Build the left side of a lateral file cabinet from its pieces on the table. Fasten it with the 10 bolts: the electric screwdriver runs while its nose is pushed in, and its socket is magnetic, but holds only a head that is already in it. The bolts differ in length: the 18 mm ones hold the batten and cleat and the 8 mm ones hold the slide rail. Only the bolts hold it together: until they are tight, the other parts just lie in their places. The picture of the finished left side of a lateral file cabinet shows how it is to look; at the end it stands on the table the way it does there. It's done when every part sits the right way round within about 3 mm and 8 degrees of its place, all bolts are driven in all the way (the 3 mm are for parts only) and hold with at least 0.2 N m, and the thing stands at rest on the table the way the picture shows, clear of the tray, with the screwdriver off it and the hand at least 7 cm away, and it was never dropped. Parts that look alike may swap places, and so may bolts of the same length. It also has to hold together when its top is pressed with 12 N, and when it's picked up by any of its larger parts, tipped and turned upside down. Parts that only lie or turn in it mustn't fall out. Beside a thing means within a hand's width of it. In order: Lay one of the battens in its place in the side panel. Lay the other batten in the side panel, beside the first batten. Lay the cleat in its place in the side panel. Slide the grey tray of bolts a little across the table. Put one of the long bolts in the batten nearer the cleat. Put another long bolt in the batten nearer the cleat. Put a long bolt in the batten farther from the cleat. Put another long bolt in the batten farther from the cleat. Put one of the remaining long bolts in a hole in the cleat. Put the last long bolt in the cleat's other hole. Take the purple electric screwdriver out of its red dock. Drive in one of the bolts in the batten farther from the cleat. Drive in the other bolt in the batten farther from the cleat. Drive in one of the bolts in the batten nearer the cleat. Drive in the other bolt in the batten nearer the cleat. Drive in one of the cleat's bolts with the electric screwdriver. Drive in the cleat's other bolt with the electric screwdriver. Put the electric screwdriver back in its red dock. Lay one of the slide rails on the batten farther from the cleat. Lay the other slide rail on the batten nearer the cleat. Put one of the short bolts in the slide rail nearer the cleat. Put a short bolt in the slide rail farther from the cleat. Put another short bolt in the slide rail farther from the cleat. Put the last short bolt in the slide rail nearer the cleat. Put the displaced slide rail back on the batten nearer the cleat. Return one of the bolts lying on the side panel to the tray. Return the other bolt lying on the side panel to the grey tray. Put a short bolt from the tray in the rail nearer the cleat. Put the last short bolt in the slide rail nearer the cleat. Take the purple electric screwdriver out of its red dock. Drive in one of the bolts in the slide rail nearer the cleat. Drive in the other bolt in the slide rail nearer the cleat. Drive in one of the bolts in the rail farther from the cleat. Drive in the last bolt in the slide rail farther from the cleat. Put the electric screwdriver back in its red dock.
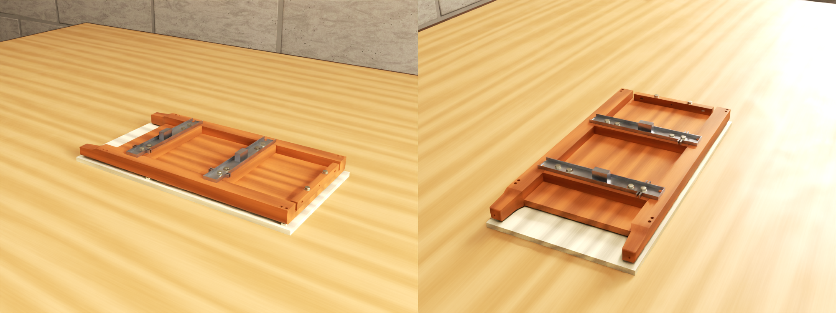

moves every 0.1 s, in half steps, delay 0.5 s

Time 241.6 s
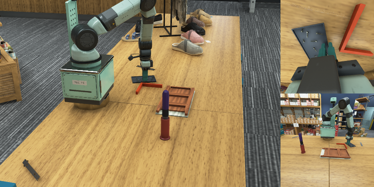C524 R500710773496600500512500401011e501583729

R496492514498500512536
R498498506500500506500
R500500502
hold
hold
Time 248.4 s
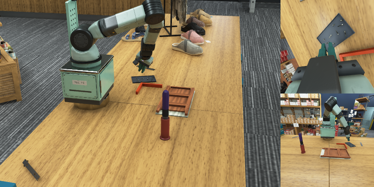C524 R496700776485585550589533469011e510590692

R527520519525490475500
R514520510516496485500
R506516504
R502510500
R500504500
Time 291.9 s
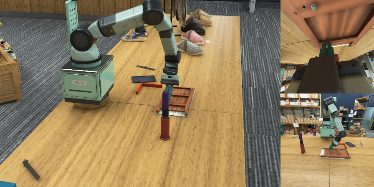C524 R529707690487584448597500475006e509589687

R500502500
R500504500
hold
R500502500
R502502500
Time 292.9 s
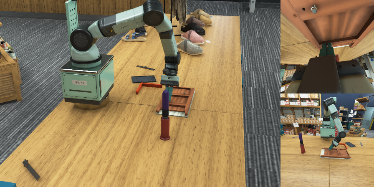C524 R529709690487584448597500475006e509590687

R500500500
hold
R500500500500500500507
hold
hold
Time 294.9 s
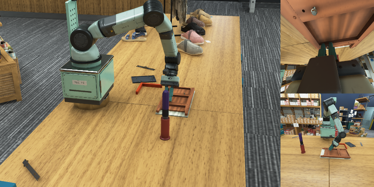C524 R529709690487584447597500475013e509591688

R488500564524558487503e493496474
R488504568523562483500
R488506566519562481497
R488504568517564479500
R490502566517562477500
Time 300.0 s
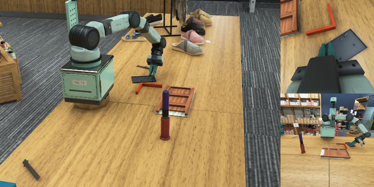C524 R510708777478567429405500530011e478619773

R502506500
hold
R500502500
hold
R500500500
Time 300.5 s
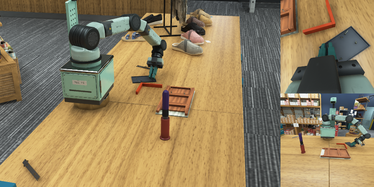C524 R510713777476567430405500533011e479624772

hold
hold
hold
hold
hold
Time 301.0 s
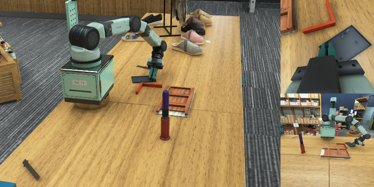C524 R511714777476567430405500533011e479625772

R500500500500500500497
hold
hold
R500500500500500500497
hold
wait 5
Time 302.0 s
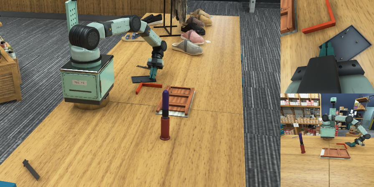C524 R511714777476567430405500533006e479625772

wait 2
R500496500
R500486500
R504478492502500498500
R509472476510500496500
R516470453518498493500
R524472431528498491500e519378459
R525478417532498491500
R529478411536498489500
R531482409536498487500
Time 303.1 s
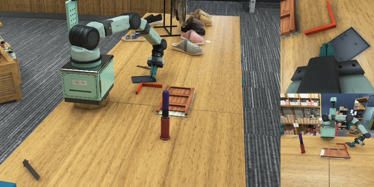C524 R511709775477570432405500533006e479616772

R531484409536498489500
R531488411536498489500
R531490411536498489500
R531492409534498489500
R531494409536498489500
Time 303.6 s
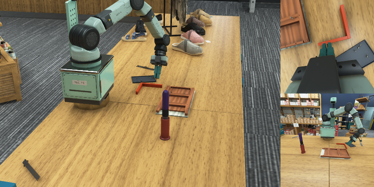C524 R519703753486588455405500531006e485586757

R531496411536498489500e535472345
R533496409536498489500
R531498413536498491500
R529500411534500491500
R529502411534500491500
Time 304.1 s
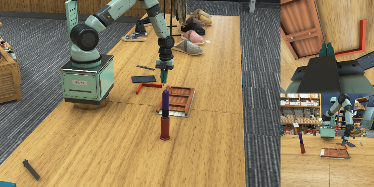C524 R528701728496599487404500529006e494570727

R531504415536498491500
R533504411536498491500
R533506411536498491500e444580328
R529510417534498491500
R524514431528500491500
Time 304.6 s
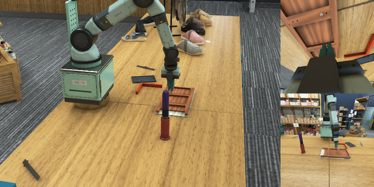C524 R536701704505598519404500527006e498571679

R516514449520500493500
R507516474
R502516492
R498510500
R498504500
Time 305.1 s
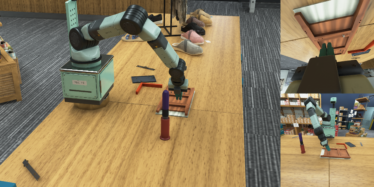C524 R545703682512586549403500525006e485592637

hold
hold
hold
hold
hold
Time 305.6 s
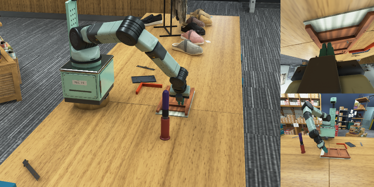C524 R546706678513584552403500525006e484597634

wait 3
R500502502
R500502506502500500500
R502504508
R502504508
R502502510
R502502510
R502504508
hold
R500502502
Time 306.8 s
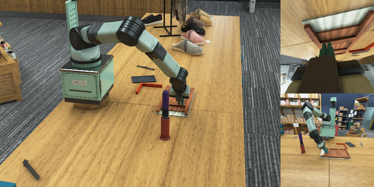C524 R546706680513584553403500525006e484598634

hold
R500502500
R500502500
R500504500
hold
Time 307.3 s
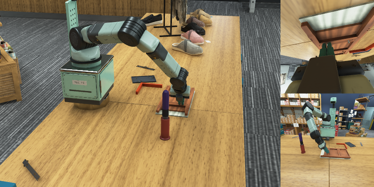C524 R546707682513584553403500525006e485598635

R500500500
hold
hold
hold
hold
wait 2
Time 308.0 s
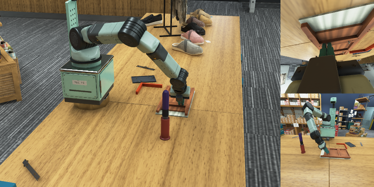C524 R546707681513584553403500525006e485598635

hold
R502500500
R502502500
R500502502
R500502502
R500502502
R498502502
R498502500
hold
R500502498
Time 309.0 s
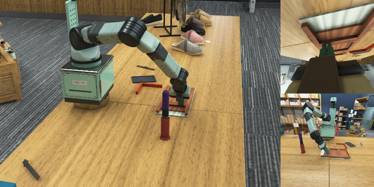C524 R546708682513584553403500525006e485599635

hold
R502502498
R502502500
R502502502
R502502502
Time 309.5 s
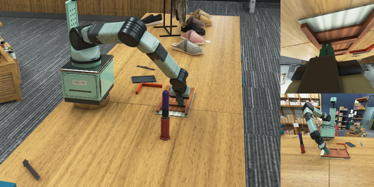C524 R546708681513584553403500525006e485599635

R500502500
R500502500
hold
R500502500
hold
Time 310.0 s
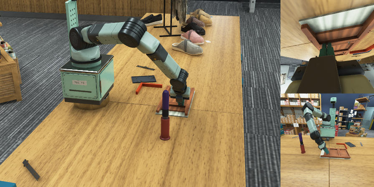C524 R546709681513584553403500525006e486599635

hold
hold
hold
R500500500500500500507
hold
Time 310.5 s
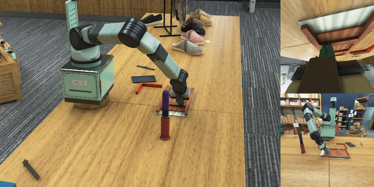C524 R546709681513584553403500525006e486600635

hold
hold
hold
hold
hold
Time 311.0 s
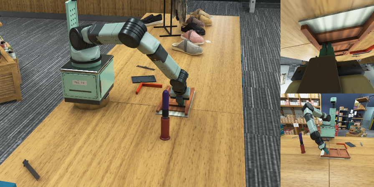C524 R546709681513584553403500525006e486600635

hold
hold
hold
hold
hold
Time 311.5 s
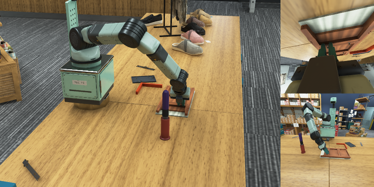C524 R546709681513584553403500525013e486600635

hold
hold
hold
hold
hold
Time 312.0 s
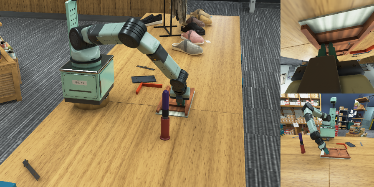C524 R546709681513584553403500525013e486600635

hold
hold
hold
hold
hold
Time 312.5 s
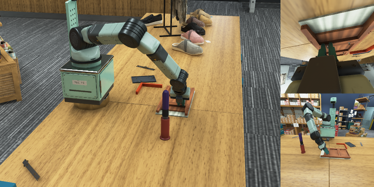C524 R546709681513584553403500525013e486600635

hold
hold
hold
hold
hold
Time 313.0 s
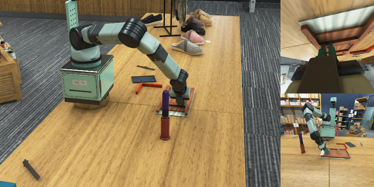C524 R546709681513584553403500525013e486600635

hold
hold
hold
hold
hold
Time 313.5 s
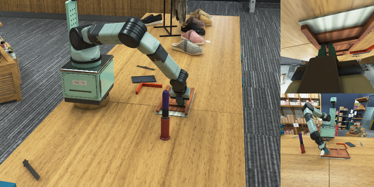C524 R546709681513584553403500525013e486600635

hold
hold
hold
hold
hold
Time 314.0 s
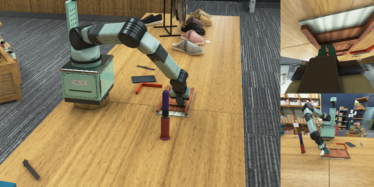C524 R546709681513584553403500525013e486600635

hold
hold
hold
hold
hold
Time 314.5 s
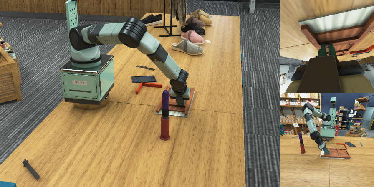C524 R546709681513584553403500525013e486600635

hold
hold
hold
hold
hold
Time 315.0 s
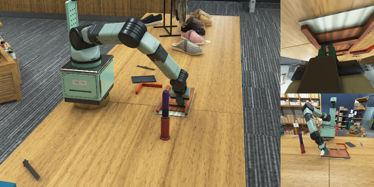C524 R546709681513584553403500525013e486600635

hold
R500498500
R500490500
R498480504
R493470518498492500500
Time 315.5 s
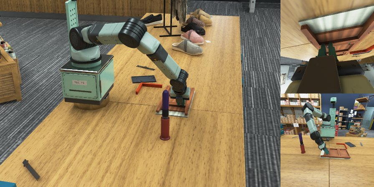C524 R546709681513584553403500525013e486600635

R483466539498480500540
R472478565498466500540
R465488585496456500540
R459494597496452500540
R459498595496452500540e540494553
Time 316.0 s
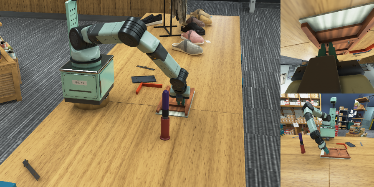C524 R546706682513584553403500524013e485596636

R457498598496450500532
R459498595496450500500
R459498597496450500500
R461498595498450498500
R461498593498450498500e535504575
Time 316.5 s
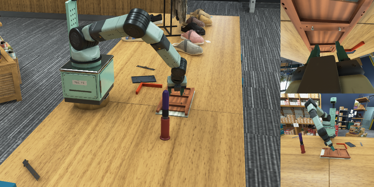C524 R537701703494586551401500488069e494591648

R463498593496450498500
R465500591496450498500
R465500591498452498500
R465500593498450496500e521514587
R465498593498450496500
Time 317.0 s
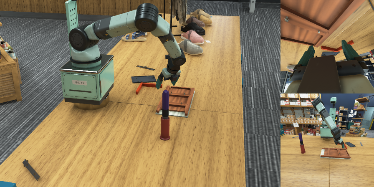C524 R526701729473588540418500443094e504590668

R465498591498450496500
R465498591500450496500
R465498589500452496500
R469498585500454496500
R475498573500462498500
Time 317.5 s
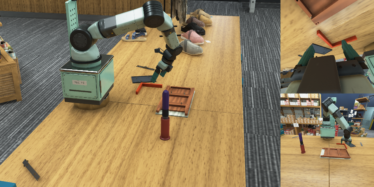C524 R516701754461589521453500412094e511593693

R478500559500468498500
R487500538500480498500
R493500522500488498500e499512518
R496500510
R500500504
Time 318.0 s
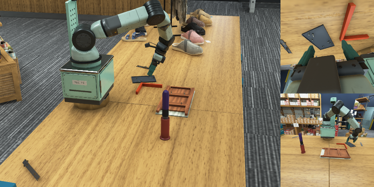C524 R506700778458591502496500400094e510597718

hold
hold
hold
hold
hold
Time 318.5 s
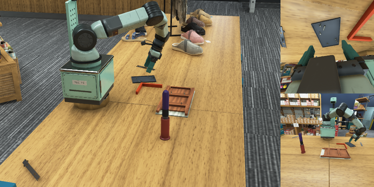C524 R504700786460591496510500401094e509600724

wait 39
R500500500500500500460
R500496500500498500460
R500486500500498500460
R502482500502490496500
R504486500502474490460
R508494498503456484460
R510502498507446478460
R510508500511440478500
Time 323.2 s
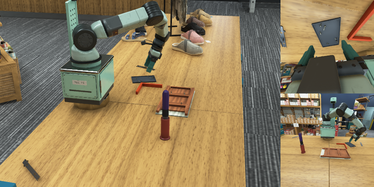C524 R504699786460591495511500401078e509599724

R512510500513438478500
R512510500515438479500e496484496
R510510502517438481500
R510508504519438483500
R508508506522436485500
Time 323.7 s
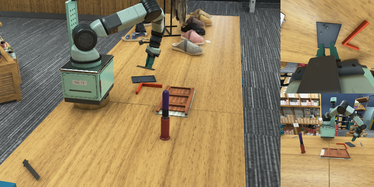C524 R506698786479597488550501413009e506593728

R508508506524438489500e511498464
R506508506526438491500
R504508506526438495500
R502508506526438499500
R500508506526440501500e526548433
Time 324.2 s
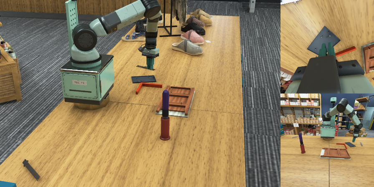C524 R509701786500600500590500457009e505589725

R498508506526438503500
R496508504526436507500
R496506502524438511500
R496506502522436513500
R496506500523436515500e507610466
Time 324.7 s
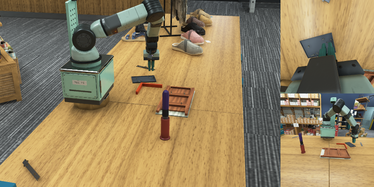C524 R510703788496597524599500515009e511595710

R494508498521436517500
R494506498517438519500
R494508498513444520500
R496510496511454516500
R496512496506468512500
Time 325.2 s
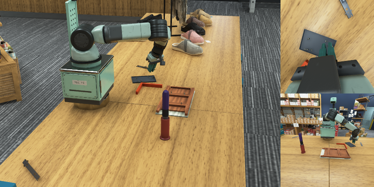C524 R509704789467588534573501568009e516621695

R498514498502484506500
R500514500
R500508500
R500504500
hold
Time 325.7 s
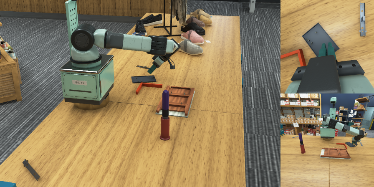C524 R507707788440577522535500594009e514636703

hold
hold
hold
hold
hold
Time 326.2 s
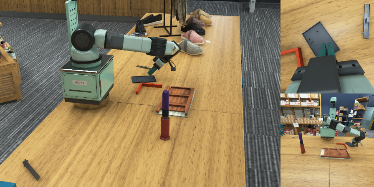C524 R507709788439577521533500595009e514638704

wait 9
R500502500
R500506500
R500510500
R500510500
R500510500
R500510500e498512498
R500510500
R502506500
R500506500
hold
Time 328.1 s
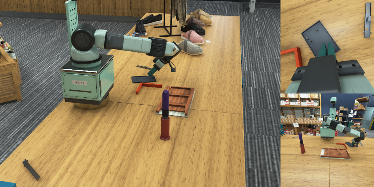C524 R507711788439577521532500595009e514639704

R500506500
R500506500
R500506500
R500504500
hold
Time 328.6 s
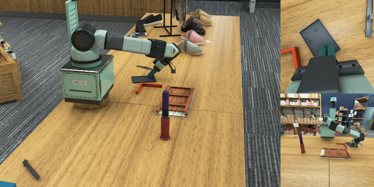C524 R507713788439577521533500595009e514641705

R500500500
hold
hold
hold
hold
